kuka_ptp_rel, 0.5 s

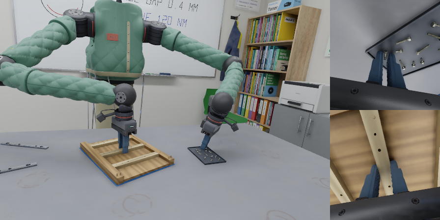R joints 57 31 -80 99 -119 86 134, 719 -45 25, 0 1 -100, -93 -37 0, 20. L joints 61 51 -84 93 85 -76 -100, 734 303 17, -19 -16 -97, 65 -76 0, 9. Torso joints 755. Camera 1452 -152 362, -91 33 -23, 33 94 7

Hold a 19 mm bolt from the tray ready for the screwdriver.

R: GRIP(0.0)
L: PTP_REL {A1 0.10, A2 0.08, A3 0.07, A4 0.12, A5 0.06, A6 -0.14, A7 0.04}
L: GRIP(0.0)
